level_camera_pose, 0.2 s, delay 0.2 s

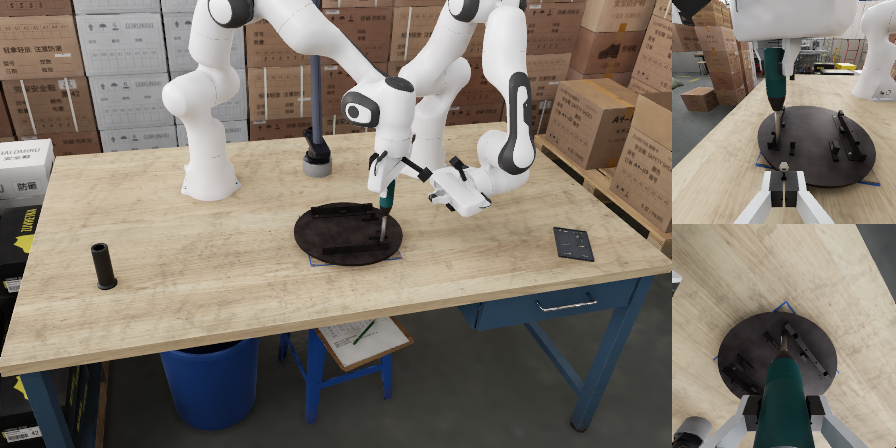R 164 757 1310, -1 100 1, -45 0 -89, 36. L 303 823 1377, -93 15 -35, -35 0 94, 2. Camera 961, 2 56 83, 100 -4 0
R541689577499600501455500411036 L576706594407515465465500594002

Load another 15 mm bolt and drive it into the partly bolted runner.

R541690577500600500455500411027 L576706594407515465465500594000
